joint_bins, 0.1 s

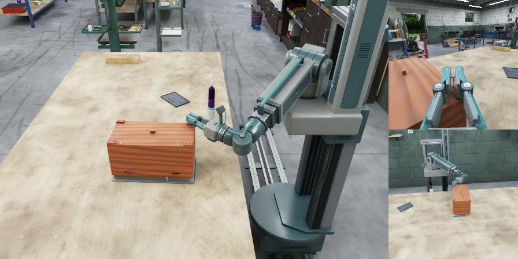R joints -50 72 19 19 -97 -88 -72, 538 228 206, 81 -58 11, -59 -81 0, 6. Torso joints 605. Base. Camera 527 1374 899, 0 -84 -55, -100 0 0

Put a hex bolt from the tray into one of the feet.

128 127 128 128 128 128 129 15 128 128 128 128
